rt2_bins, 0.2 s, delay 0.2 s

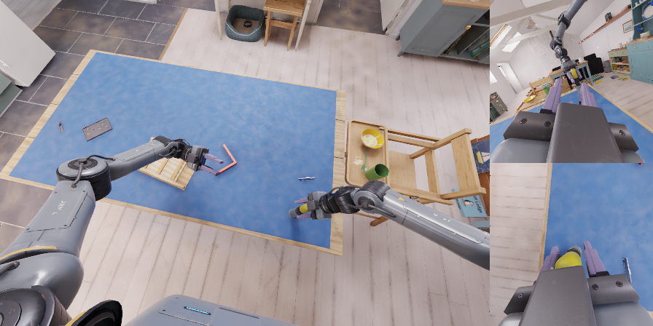R 356 -189 163, -13 48 -87, 97 26 0, 47. L 433 168 256, -27 -95 18, -85 15 -50, 36. Base. Camera 215 12 933, 35 8 -93, 21 -98 0

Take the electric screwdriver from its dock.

0 128 128 130 128 128 128 254 128 128 128 128 128 128 157 128 128 128
